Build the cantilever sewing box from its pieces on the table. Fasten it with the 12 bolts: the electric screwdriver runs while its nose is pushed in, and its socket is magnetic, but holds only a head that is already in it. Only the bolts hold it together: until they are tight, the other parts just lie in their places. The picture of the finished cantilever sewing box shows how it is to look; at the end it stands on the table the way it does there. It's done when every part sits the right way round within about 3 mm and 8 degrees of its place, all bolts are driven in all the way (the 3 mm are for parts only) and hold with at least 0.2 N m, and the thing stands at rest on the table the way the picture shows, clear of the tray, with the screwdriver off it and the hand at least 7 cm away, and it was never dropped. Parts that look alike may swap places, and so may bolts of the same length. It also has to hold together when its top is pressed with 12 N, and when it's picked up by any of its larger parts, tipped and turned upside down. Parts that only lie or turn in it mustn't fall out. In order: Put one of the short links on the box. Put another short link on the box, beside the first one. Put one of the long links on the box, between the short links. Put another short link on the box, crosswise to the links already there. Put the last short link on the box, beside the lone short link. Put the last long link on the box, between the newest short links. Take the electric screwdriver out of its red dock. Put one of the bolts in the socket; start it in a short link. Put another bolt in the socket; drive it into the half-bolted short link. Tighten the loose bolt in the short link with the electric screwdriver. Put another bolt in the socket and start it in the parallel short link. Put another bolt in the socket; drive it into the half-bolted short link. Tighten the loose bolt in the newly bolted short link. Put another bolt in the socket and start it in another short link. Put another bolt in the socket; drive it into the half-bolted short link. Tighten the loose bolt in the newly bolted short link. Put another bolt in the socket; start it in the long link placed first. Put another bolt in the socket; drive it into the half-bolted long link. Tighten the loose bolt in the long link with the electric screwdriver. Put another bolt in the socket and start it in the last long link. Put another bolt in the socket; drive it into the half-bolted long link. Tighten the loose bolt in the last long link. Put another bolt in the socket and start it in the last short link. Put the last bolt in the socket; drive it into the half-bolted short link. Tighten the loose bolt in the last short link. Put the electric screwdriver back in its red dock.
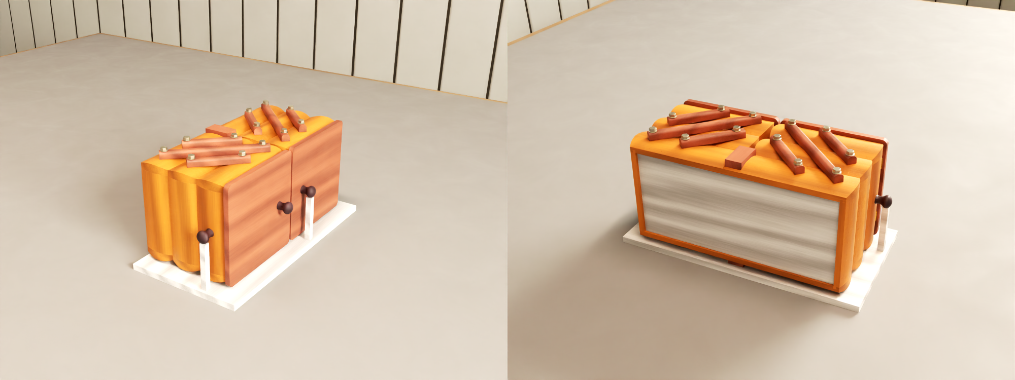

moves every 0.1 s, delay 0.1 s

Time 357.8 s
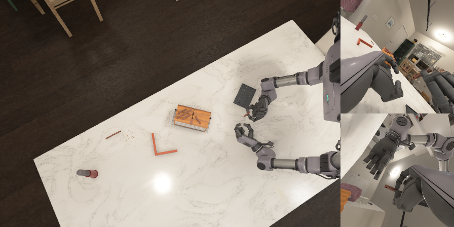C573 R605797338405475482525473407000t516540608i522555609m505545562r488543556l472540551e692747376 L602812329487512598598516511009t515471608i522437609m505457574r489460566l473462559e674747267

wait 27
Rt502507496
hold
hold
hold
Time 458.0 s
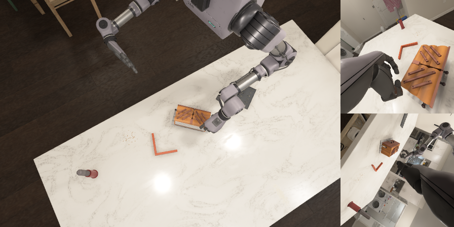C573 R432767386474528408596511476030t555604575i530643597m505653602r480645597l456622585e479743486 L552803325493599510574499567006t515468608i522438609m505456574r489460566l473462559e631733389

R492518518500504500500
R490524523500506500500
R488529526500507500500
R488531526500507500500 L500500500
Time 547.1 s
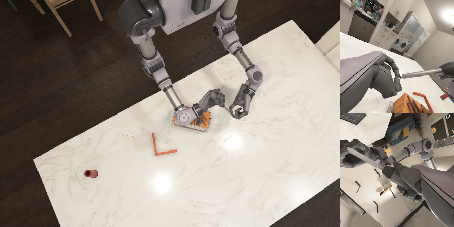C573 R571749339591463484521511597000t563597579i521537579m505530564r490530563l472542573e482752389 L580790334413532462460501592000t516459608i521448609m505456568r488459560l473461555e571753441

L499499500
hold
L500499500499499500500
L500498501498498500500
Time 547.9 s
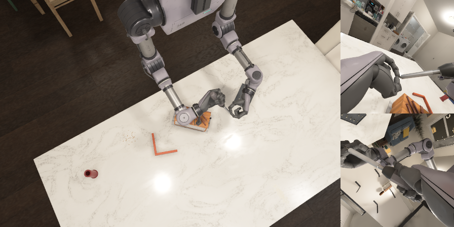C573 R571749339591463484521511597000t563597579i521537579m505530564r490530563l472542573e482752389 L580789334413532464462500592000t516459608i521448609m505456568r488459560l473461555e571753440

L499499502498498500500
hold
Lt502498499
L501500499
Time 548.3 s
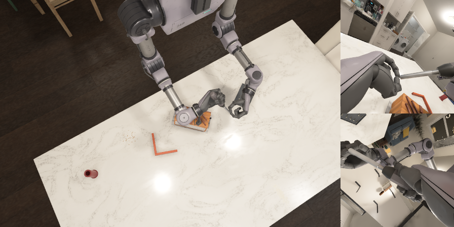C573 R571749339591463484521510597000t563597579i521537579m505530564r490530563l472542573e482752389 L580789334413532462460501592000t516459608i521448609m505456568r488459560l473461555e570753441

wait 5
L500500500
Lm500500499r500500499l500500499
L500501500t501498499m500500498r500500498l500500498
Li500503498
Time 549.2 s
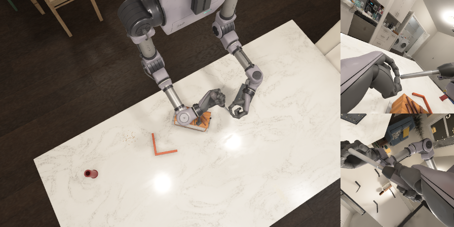C573 R571749339591463484521510597000t563597579i521537579m505530564r490530563l472542573e482752389 L580789334413532462460501592000t516460608i521448609m505456568r488459560l473461555e570753441

Lt500498500
L501501499i500502499
L502502499t500499500m500500501r500500501l500500501
L502502499
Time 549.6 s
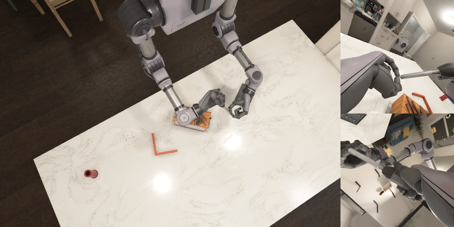C573 R571749339591463484521511597000t563597579i521537579m505530564r490530563l472542573e482752389 L580789334413532462460501592000t516460608i521448609m505456566r488459558l473461553e571753441

L502502499m500500502r500500502
L501502499l500500501
L502502500
L502502500
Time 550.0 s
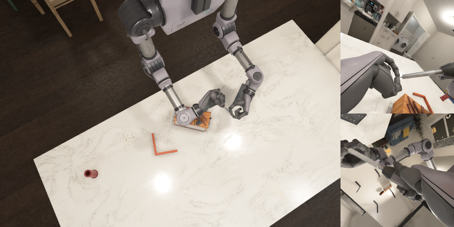C573 R571749339591463484521511597000t563597579i521537579m505530564r490530563l472542573e482752389 L580790334413532462460501592000t516460608i521448609m505456568r488459560l473461554e571753440

Ll500500501
Lm500500501
Lt499499499i500501500r500500501
hold
hold
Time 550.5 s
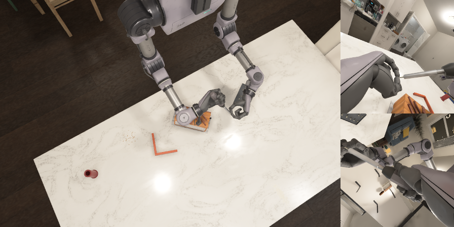C573 R571749339591463484521510597000t563597579i521537579m505530564r490530563l472542573e482752389 L581791334413532462460501592000t516459608i521449608m505456569r488459561l473461555e572753440

Lt500499500
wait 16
L500501500r500501500
L501501500t500501500i500499500m500500502r500501502l500501502
L503501500t500503501i500497501m500500504r500501504l500501503
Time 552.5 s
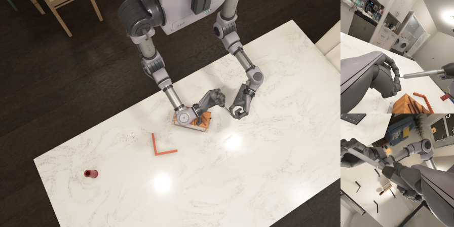C573 R571749339591463484521510597000t563597579i521537579m505530564r490530563l472542573e482752389 L581791334413532462460501592000t515459608i521449609m505456569r489459561l473461555e572753440

L507500501t500505501i500495501m500500505r500501504l500501504
L510499503501501500500t500503501i500497501
L512497503502503500500t500502500i500498500
R499501500500501501500 L511496501505506499500t500501500i500499500
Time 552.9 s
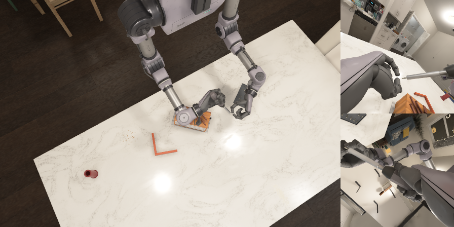C573 R571749339591463484521511597000t563597579i521537579m505530564r490530563l472542573e482752389 L584791335412532464462500592000t515463609i522444610m505456574r489460566l473462560e576753440

R494503499501502504500 L508495497508511497500
R486507498504504508500 L505495495510515496500t500502500i500498500
R476513496506507513500 L502495495510515497500
R468518495508510517500 L501496496508511498500
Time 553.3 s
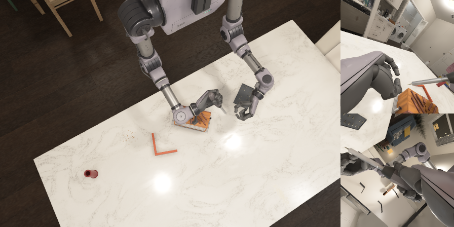C573 R567752338593470479525509597000t563597579i521537579m505530564r490530563l472542573e478753390 L587789334410538482476491597000t515464609i522443610m505456574r489460566l473462560e580752434

R460522494510513521500 L500498498505507499500
R458522493511514522500 L500500499502503499500
R461522493510513521500
R467521494509511518500 L500500500
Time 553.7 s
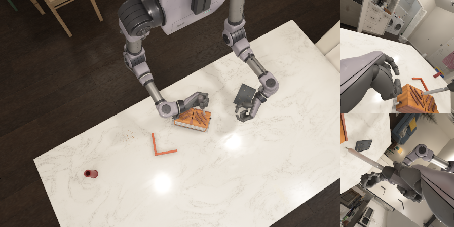C573 R549763334591506458541505591000t563597579i521537579m505530564r490530563l472542573e454750397 L587789334409541492485485598001t515465609i522442610m505456574r489460566l473462560e583751428

R475519495507509514500
R484514497504506509500
R493509499502503505500
R498505499
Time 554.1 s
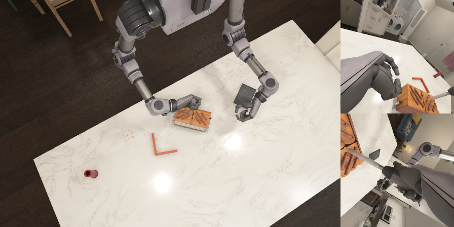C573 R541771332585522451549506587000t563597579i521537579m505530564r490530563l472542573e445747398 L587789334409541492485485598001t515465609i522442610m505456574r489460566l473462560e583751428

hold
hold
hold
hold
hold
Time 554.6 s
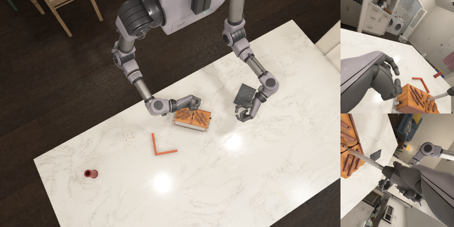C573 R541771332584522451549506587000t563597579i521537579m505530564r490530563l472542573e445747397 L587788334409541492485485598001t515465609i522442610m505456574r489460566l473462560e583751428

hold
hold
hold
hold
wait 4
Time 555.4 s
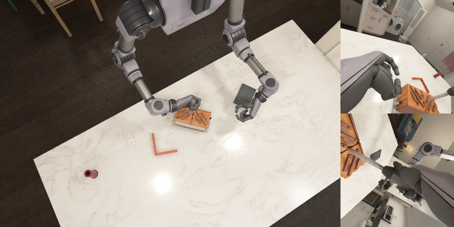C573 R541771332584522451549506587000t563597579i521537579m505530564r490530563l472542573e445747397 L587788334409541492485485598001t515465609i522442610m505456574r489460566l473462560e583751428

hold
hold
hold
hold
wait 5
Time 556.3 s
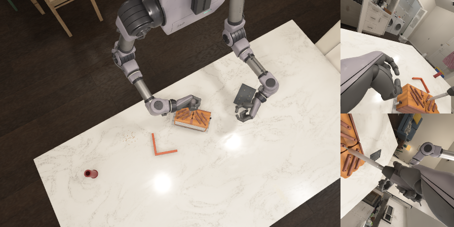C573 R541771332584522451549506587000t563597579i521537579m505530564r490530563l472542573e445747397 L587788334409541492485485598001t515465609i522442610m505456574r489460566l473462560e583751428

hold
hold
hold
hold
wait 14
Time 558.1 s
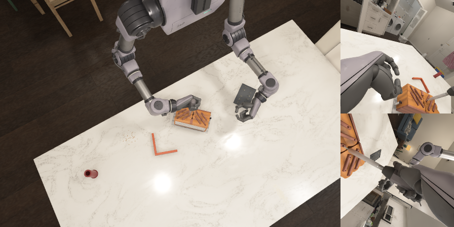C573 R541771332584522451549506587000t563597579i521537579m505530564r490530563l472542573e445747397 L587788334409541492485485598001t515465609i522442610m505456574r489460566l473462560e583751428

hold
hold
hold
hold
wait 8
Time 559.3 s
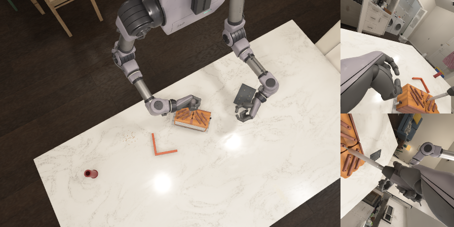C573 R541771332584522451549506587000t563597579i521537579m505530564r490530563l472542573e445747397 L587788334409541492485485598001t515465609i522442610m505456574r489460566l473462560e583751428

hold
hold
hold
hold
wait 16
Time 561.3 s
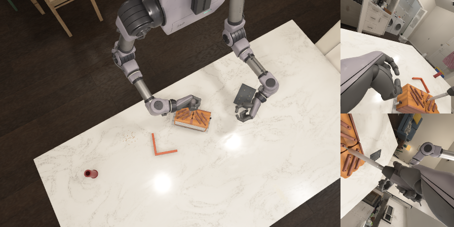C573 R541771332584522451549506587000t563597579i521537579m505530564r490530563l472542573e445747397 L587788334409541492485485598001t515465609i522442610m505456574r489460566l473462560e583751428

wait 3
R499502500
R498506500
R498507500
R500503500
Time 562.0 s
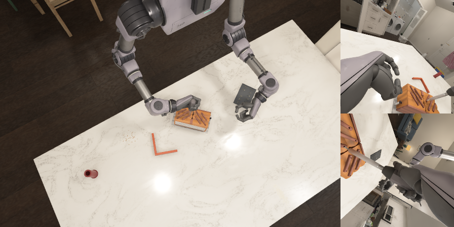C573 R541772332585522451549506587000t563597579i521537579m505530564r490530563l472542573e445747397 L587788334409541492485485598001t515465609i522442610m505456574r489460566l473462560e583751428

hold
R501498499
hold
hold
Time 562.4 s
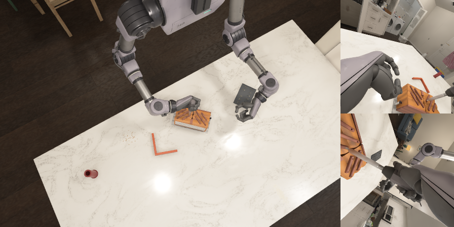C573 R541773332584522451549505587000t563597579i521537579m505530564r490530563l472542573e446747397 L587788334409541492485485598001t515465609i522442610m505456574r489460566l473462560e583751428

hold
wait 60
R500500500
R500503500
R500507500
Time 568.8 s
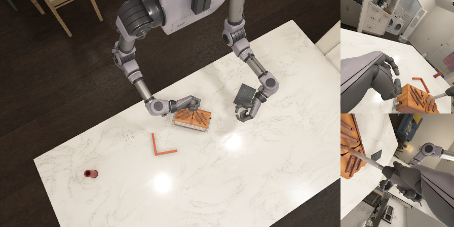C573 R541773332584522451549506587000t563597579i521537579m505530564r490530563l472542573e446747397 L587788334409541492485485598001t515465609i522442610m505456574r489460566l473462560e583751428

R500506500
hold
R501501501m500501496r500501496
hold
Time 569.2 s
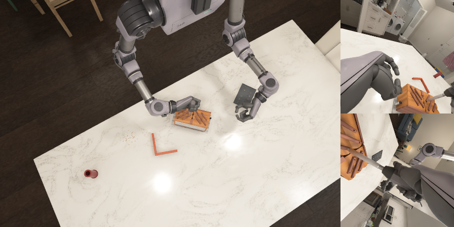C573 R541775332584522451549506587000t563597579i521536579m505530564r490530563l472542573e446748397 L587788334409541492485485598001t515465609i522442610m505456574r489460566l473462560e583751428

R500500501
hold
hold
hold
hold
hold
R500501500
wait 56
R500502500
hold
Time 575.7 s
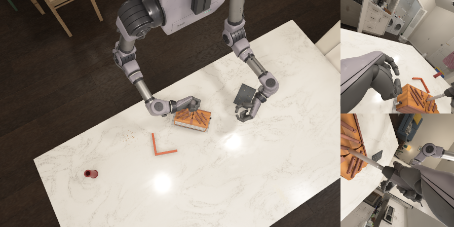C573 R541774332584523451549506587000t563597579i521536579m505530564r490530563l472542573e446748397 L587788334409541492485485598001t515465609i522442610m505456574r489460566l473462560e583751428

R500503500
hold
hold
R500502500
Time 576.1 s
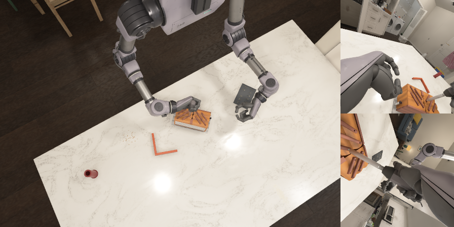C573 R541775332584523451549506587000t563597579i521536579m505530564r490530563l472542573e446748397 L587788334409541492485485598001t515465609i522442610m505456574r489460566l473462560e583751428

hold
R500503500
hold
R500503501
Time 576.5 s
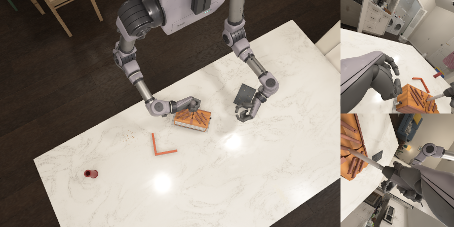C573 R541775332584523451549505587000t563597579i521536579m505530564r490530563l472542573e447748397 L587788334409541492485485598001t515465609i522442610m505456574r489460566l473462560e583751428

hold
hold
hold
hold
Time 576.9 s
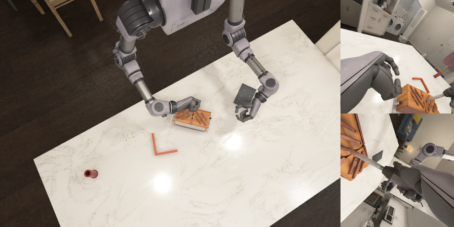C573 R541776332584523451549506587000t563597579i521536579m505530564r490530563l472542573e447748397 L587788334409541492485485598001t515465609i522442610m505456574r489460566l473462560e583751428

hold
hold
hold
hold
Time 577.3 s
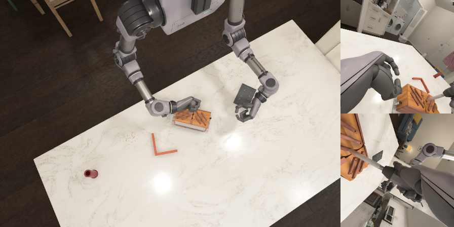C573 R541776332584523451549506587000t563597579i521536579m505530564r490530563l472542573e447748397 L587788334409541492485485598001t515465609i522442610m505456574r489460566l473462560e583751428

hold
hold
hold
hold
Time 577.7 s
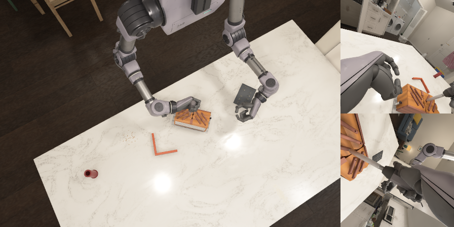C573 R541776332584523451549506587000t563597579i521536579m505530564r490530563l472542573e447748397 L587788334409541492485485598001t515465609i522442610m505456574r489460566l473462560e583751428

hold
hold
hold
hold
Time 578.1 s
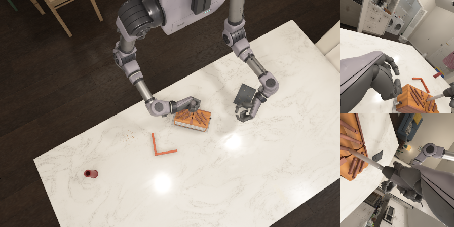C573 R541776332584523451549506587000t563597579i521536579m505530564r490530563l472542573e447748397 L587788334409541492485485598001t515465609i522442610m505456574r489460566l473462560e583751428

hold
hold
hold
hold
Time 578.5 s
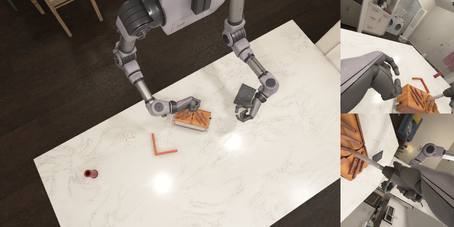C573 R541776332584523451549506587000t563597579i521536579m505530564r490530563l472542573e447748397 L587788334409541492485485598001t515465609i522442610m505456574r489460566l473462560e583751428

hold
hold
hold
hold
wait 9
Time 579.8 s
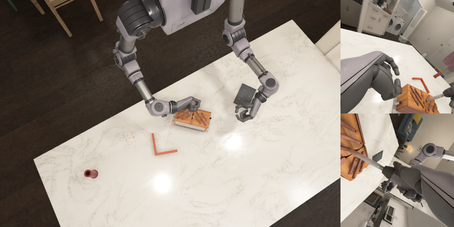C573 R541776332584523451549506587000t563597579i521536579m505530564r490530563l472542573e447748397 L587788334409541492485485598001t515465609i522442610m505456574r489460566l473462560e583751428

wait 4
R500501501500499499500
R500501501500496499500
R500496501500496500500
R500484500500498500500
R500479500500499499500
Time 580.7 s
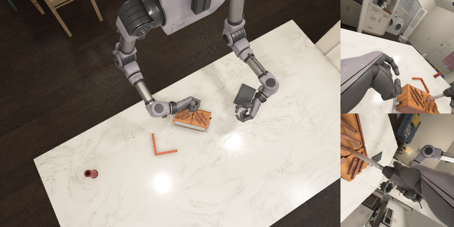C573 R541775332586523455546506589000t563597579i521536579m505530564r490530563l472542573e447748396 L587788334409541492484485598001t515465609i522442610m505456574r489460566l473462560e583751428

R500485499
hold
hold
hold
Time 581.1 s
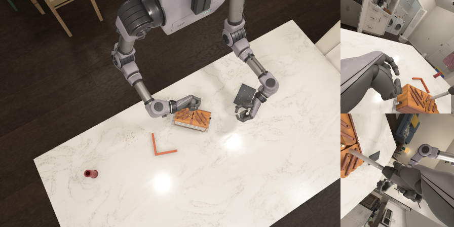C573 R541770332587522455545505589000t563597579i521536579m505530564r490530563l472542573e445748395 L587788334409541492485485598001t515465609i522442610m505456574r489460566l473462560e583751428

hold
hold
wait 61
R500496500500499499500 L502503503501500497500
R502492500500498496500 L505506507501500494500
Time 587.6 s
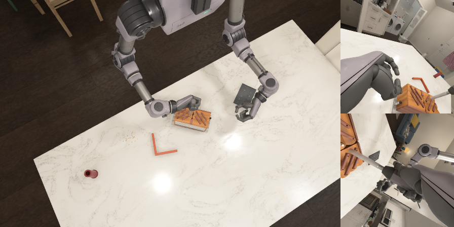C573 R541770332587522455545505589000t563597579i521536579m505530564r490530563l472542573e445748395 L587789334409541492484485598001t515465609i522442610m505456574r489460566l473462560e582751428

R505486500499496492500 L509513514501500489500
R508481499498494488500 L514519521501500484500
R509477500498493485500 L517524527502499480500
R509476502498492484500 L517525529502499477500
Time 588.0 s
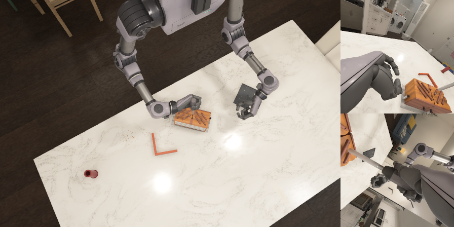C573 R544763332592509461539501592000t563597579i521536579m505530564r490530563l472542573e449749393 L592795341418557492482487597001t515465609i522442610m505456574r489460566l473462560e581752435

R509475503497492483500 L516526529503499476500
R510474502497492483500 L516526529503500476500
R511474501497492483500 L517526527502500476500
R512474501497492483500 L518528528503499476500
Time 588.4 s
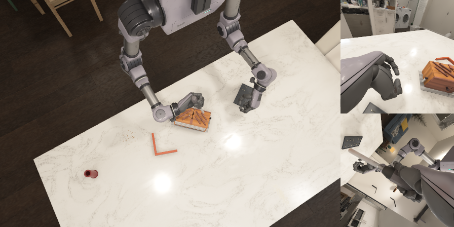C573 R548751334595484472528497596000t563597579i521536579m505530564r490530563l472542573e458751390 L600807353442581494477490597001t515465609i522442610m505456574r489460566l473462560e574753444

R511474501498492483500 L517530528503499476500
R511474501498492483500 L515531528503500475500
R510477501498493485500i500499496 L513532527502500475500
R508482501498495489500 L512532525502499477500
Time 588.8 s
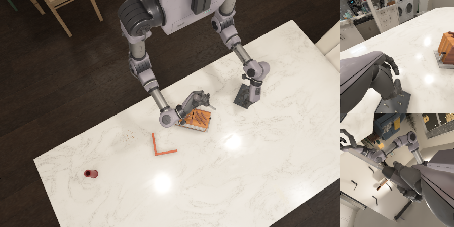C573 R552739335590460484515495599000t563597579i521536579m505530564r490530563l472542573e469753386 L608820365474596497473496596001t515465609i522442610m505456574r489460566l473462560e566752451

R506488501498497493500 L510529521502499481500
R503493501499498497500i500499495m500501496 L509524515502499486500
L506518509501500491500
Rr500501496 L502512503
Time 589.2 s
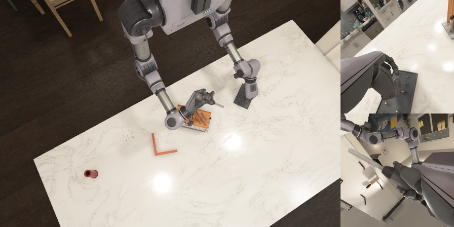C573 R554735335587452488511496599000t563597579i521536579m505530564r490530563l472542573e473753385 L613831373496600499472500596001t515465609i522442610m505456574r489460566l473462560e562752453

Rl500500498 L500506501500500498500
hold
Rm500501496
Rl500500498
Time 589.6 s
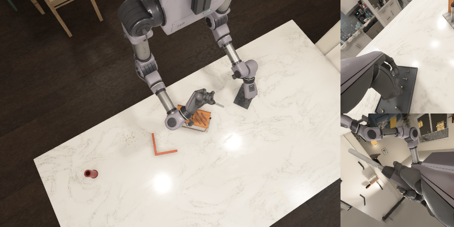C573 R554735335587452489511496599000t563597579i521536579m505530564r490529562l472542572e473753385 L614834374500600499472501596001t515465609i522442610m505456574r489460566l473462560e562752453

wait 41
L500501499
L497505499500499500500
L493510499500498500500
L493511499
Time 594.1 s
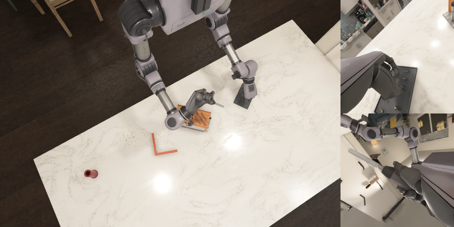C573 R554735335587452489511496599000t563597579i521536579m505530564r490529562l472542572e473753385 L614835373500600499471501596001t515465609i522442610m505456574r489460566l473462560e561752453

L496510500
L499508500
R501499500 L500508500
L500505499
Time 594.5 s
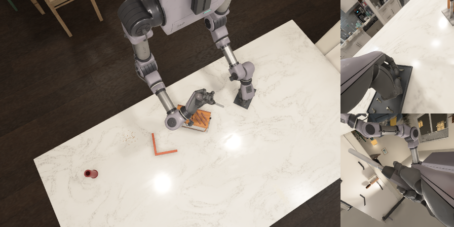C573 R554735335587452489511496599000t563597579i521536579m505530564r490529562l472542572e473753385 L612839373500600499470501595001t515465609i522442610m505456574r489460566l473462560e561752451

hold
Lt500499501i500501501
Lt500499500i500501500
L500502501t501495498i500504498m500500498r500499499l500500498
